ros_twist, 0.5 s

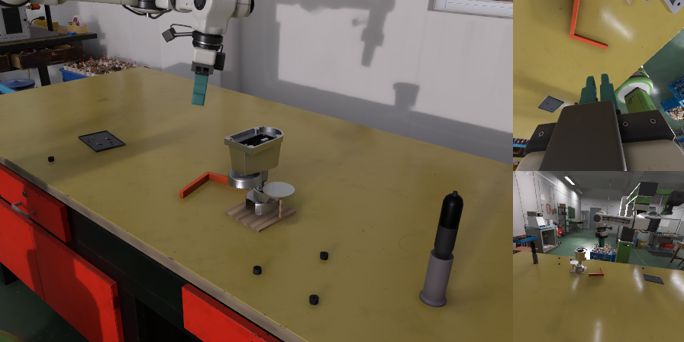R 601 -316 1008, -13 12 -98, -71 -70 1, 11. Base. Camera -140 -1159 1346, 68 60 -43, 67 -74 2

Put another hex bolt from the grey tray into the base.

twist: {linear: {x: 0.027, y: 0.218, z: -0.048}, angular: {x: -0.46, y: -0.29, z: -0.58}}
gripper: {position: 0.011}
cmd_vel: {linear: {x: 0.000, y: 0.000}, angular: {z: 0.000}}
